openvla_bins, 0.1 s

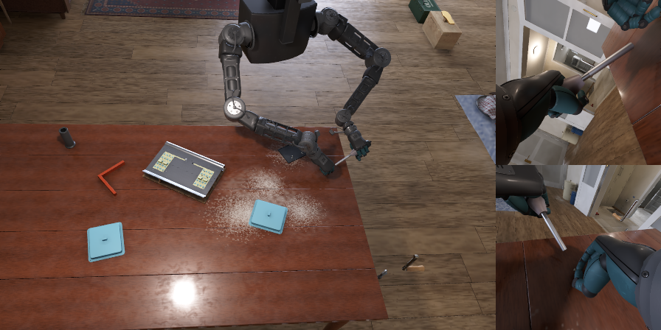R 372 22 1780, 10 41 91, 77 55 -33, 0, tips 18 38 106, 19 51 108, 7 44 69, -10 40 61. L 564 -32 1791, 51 77 39, -9 -41 91, 0, tips 36 -63 103, 20 -35 71, 5 -33 70, -9 -30 65. Base. Camera 1419, 8 -59 -80

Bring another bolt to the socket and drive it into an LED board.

128 128 127 128 128 128 0 128 128 128 128 128 128 128 128 127 128 128 128 128 128 128 128 128 128 0 128 128 128 128 128 128 128 128 128 128 128 128 128 128 128
